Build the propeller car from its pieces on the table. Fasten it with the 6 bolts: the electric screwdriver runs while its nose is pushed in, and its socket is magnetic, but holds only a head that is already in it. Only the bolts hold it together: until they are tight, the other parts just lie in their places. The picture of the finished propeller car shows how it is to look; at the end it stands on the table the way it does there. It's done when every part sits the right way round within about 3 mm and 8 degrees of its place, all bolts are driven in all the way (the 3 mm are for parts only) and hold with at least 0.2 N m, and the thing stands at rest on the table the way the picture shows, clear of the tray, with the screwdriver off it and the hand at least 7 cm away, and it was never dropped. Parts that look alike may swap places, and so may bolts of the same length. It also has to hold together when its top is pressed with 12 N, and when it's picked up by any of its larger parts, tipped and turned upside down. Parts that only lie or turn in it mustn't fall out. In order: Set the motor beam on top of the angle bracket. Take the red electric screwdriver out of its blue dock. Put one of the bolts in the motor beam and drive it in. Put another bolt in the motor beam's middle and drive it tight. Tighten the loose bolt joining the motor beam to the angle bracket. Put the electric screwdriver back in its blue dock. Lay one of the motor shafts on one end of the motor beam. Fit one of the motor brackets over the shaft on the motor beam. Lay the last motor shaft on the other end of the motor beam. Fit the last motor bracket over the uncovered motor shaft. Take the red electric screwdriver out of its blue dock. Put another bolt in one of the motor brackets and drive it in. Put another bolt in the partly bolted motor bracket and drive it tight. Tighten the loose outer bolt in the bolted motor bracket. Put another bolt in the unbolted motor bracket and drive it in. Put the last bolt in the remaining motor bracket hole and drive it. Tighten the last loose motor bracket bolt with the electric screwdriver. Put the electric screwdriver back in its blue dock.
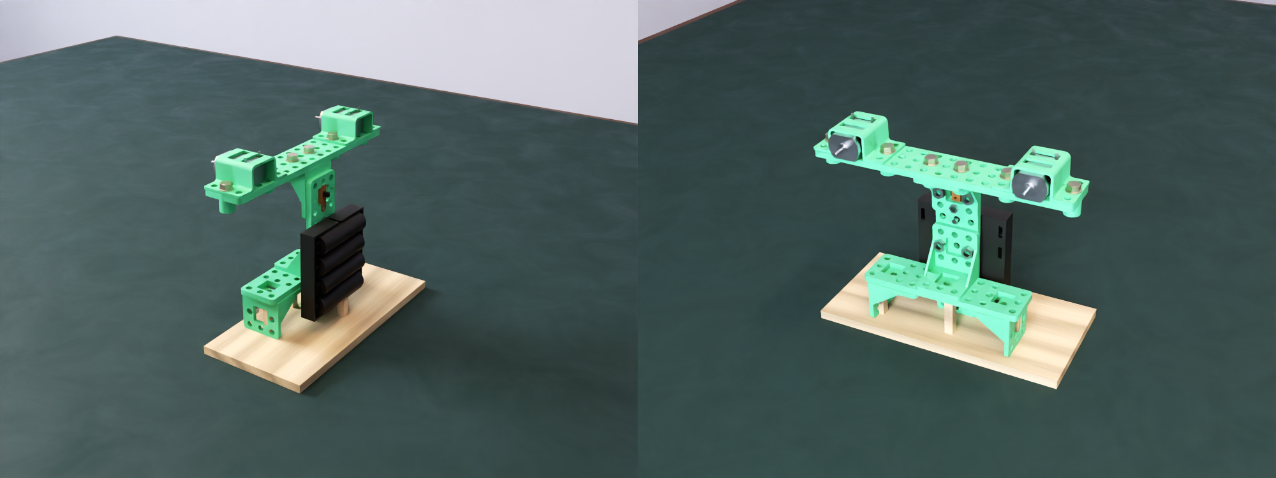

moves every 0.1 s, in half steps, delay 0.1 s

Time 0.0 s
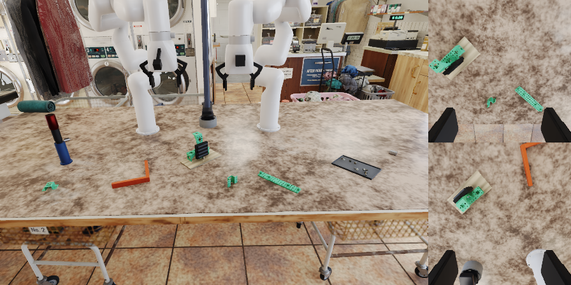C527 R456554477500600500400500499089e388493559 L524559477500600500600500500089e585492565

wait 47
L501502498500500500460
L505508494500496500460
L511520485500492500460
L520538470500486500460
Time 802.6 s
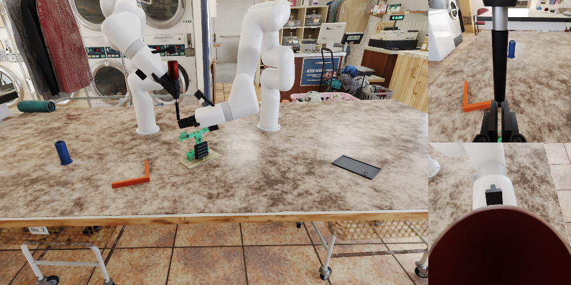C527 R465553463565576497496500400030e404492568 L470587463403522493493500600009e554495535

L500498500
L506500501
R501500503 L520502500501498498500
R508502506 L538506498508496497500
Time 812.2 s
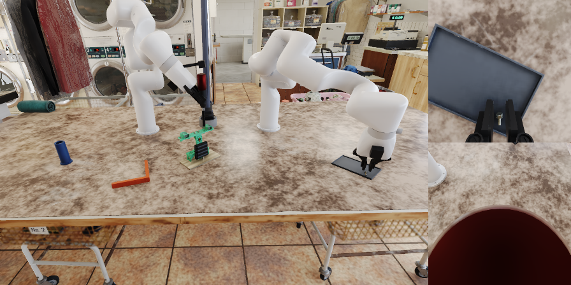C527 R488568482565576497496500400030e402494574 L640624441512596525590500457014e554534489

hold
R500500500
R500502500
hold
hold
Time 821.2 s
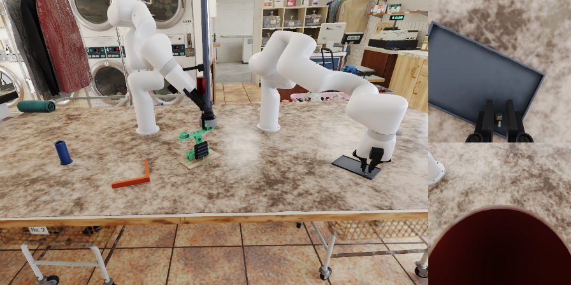C527 R487571482565576498496500400030e403493574 L640626441512596525590500457014e554535488

hold
L500502500
L500502500500500500494
hold
hold
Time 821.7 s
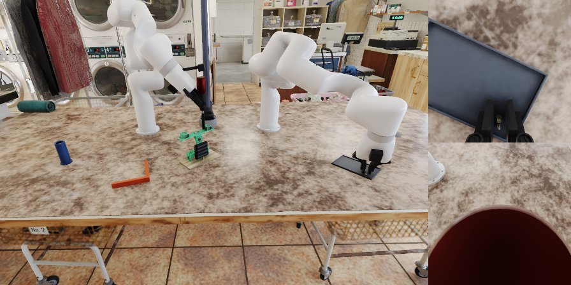C527 R487571482565576498496500400030e403493574 L640627441512596525590500457014e554535488

hold
hold
hold
L498500499500500500497
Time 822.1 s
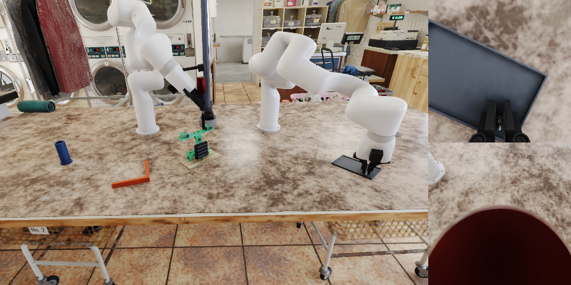C527 R487571482565576498496500400030e403493574 L640627441512596525591500457009e554535488

L501500503e505492502
L504498511
L510498518
L506500520
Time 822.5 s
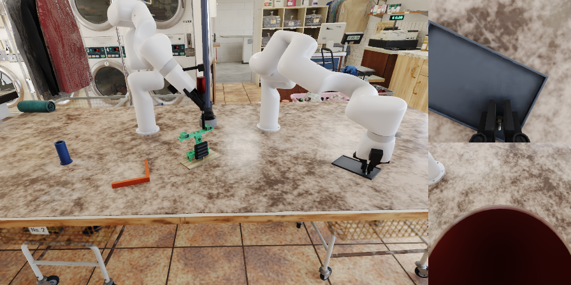C527 R487571482565576498496500400030e403493574 L641627442512596525591500458008e554534489

L508500521
L508500521
L506498516
L504498511500500500505
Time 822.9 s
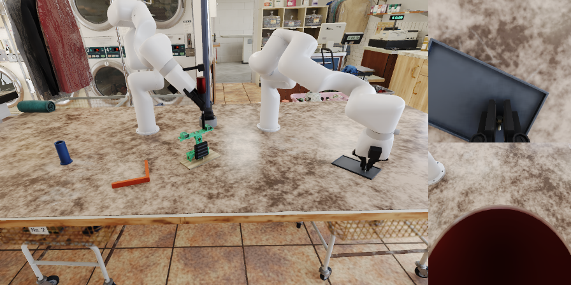C527 R487571482565576498496500400030e403493574 L642627446512596525591500458008e554533489

L502500505
L501500503
hold
hold
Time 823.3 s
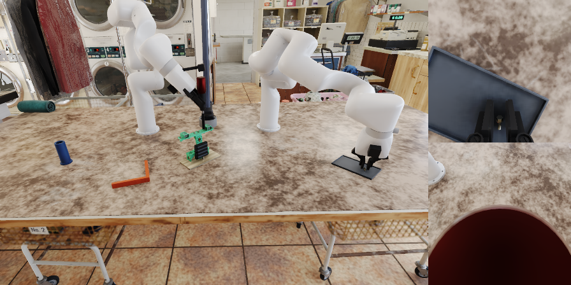C527 R487571482565576498496500400030e403493574 L643627448512596525591500458014e554532490

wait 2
L501500498497500501500
L498500495494500504500
L496502489489500506500
L491502481481500509500
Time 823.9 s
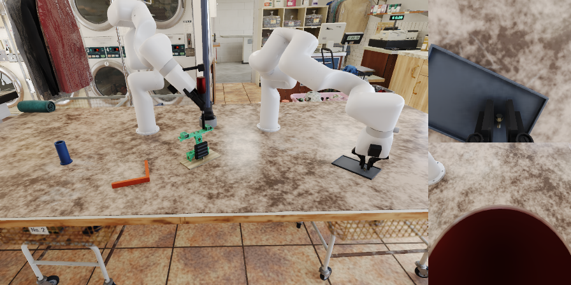C527 R487571482565576498496500400030e403493574 L643627447510597522591500458014e554531490

L490502478474500513500
L492500479474500513500
L493500481478500510500
L491500485484500506500
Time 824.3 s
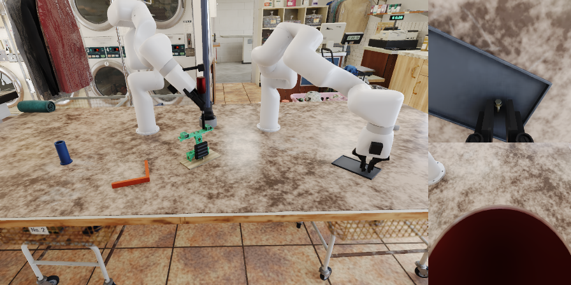C527 R487571482565576498496500400030e403493574 L641627442502600506590501457014e557527492

hold
L498500499497500503500
hold
hold
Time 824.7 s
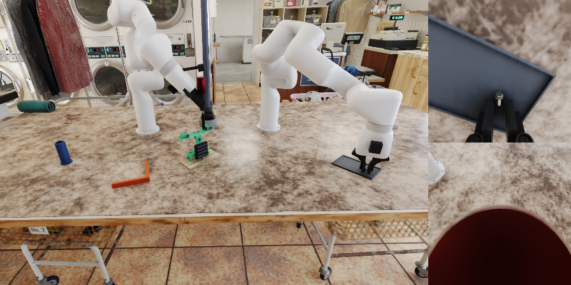C527 R487571482565576498496500400030e403493574 L640627441499600500590501457014e558524493

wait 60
L498502499500502500500
L496506498500506500500
hold
L500504500
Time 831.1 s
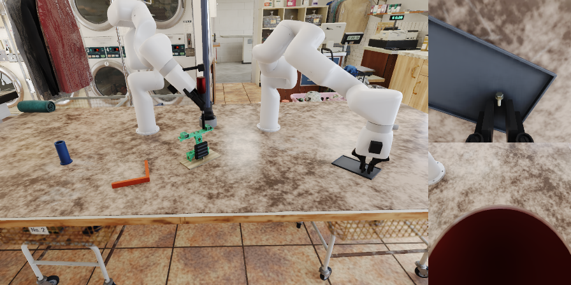C527 R487571482565576498496500400030e403493574 L640627441499600500590501456014e558524493

L502502501
L500502500500500500487
hold
hold
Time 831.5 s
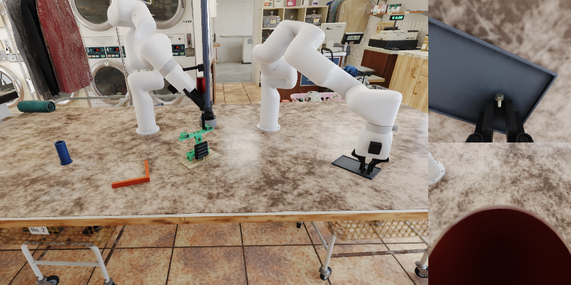C527 R487571482565576498496500400030e403493574 L640628441499600500589500455011e558524493

hold
hold
hold
hold
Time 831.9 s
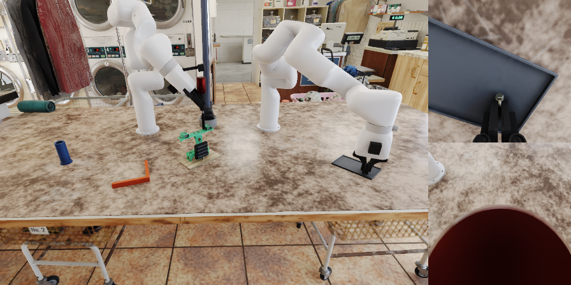C527 R487571482565576497496500400030e403493574 L640628441499600500589501455003e558525493

L500496500
L500490500
L501480498
L503476499
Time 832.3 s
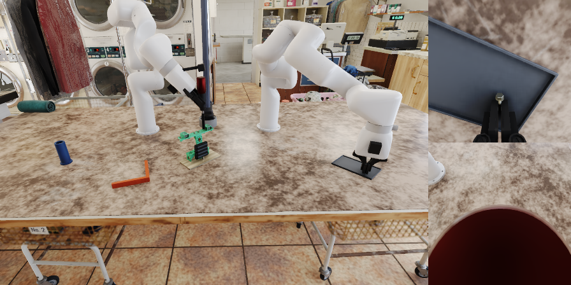C527 R487571482565576498496500400030e403493574 L640627441499600500589501455003e558524494

L501478498
L498484499
hold
hold
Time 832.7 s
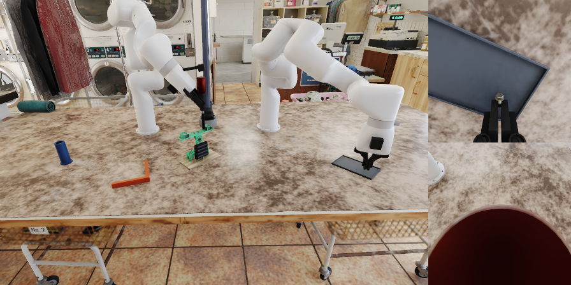C527 R487571482565576498496500400030e403493574 L640622441499600500589501455003e557522495

hold
hold
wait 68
L497496501500502500500
L489484504499510502500
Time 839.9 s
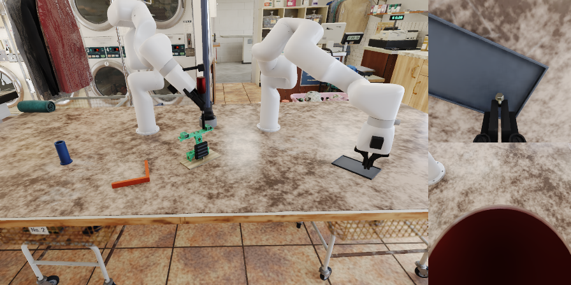C527 R487571482565576497496500400030e403493574 L640622441499600500589501455003e557522495

L473476505498522505500
L453478511496542514500e505458533
L433488516496558518500
L427488519496562518500
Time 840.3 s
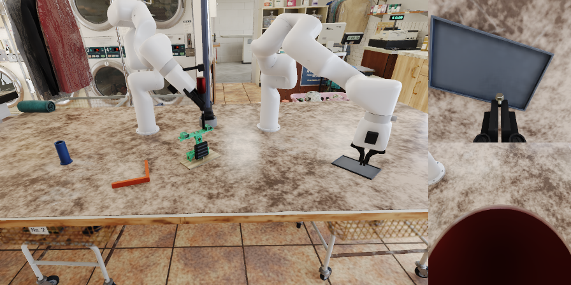C527 R487571482565576498496500400030e403493574 L633618443493600499577505436003e557515501

L421488519497566521500
L424486518497564521500e514464537
L426486517494564522500
L425486514494564522500
